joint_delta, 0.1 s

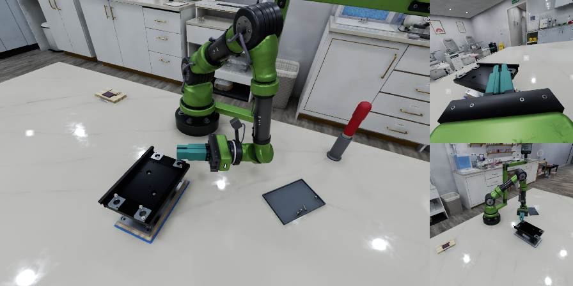R joints -53 49 7 124 -111 129 -51, 275 88 117, 51 -86 8, -86 -51 0, 5. Camera 607 294 500, -70 -25 -67, -38 92 6

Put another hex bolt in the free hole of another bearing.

R501503501500501499503495
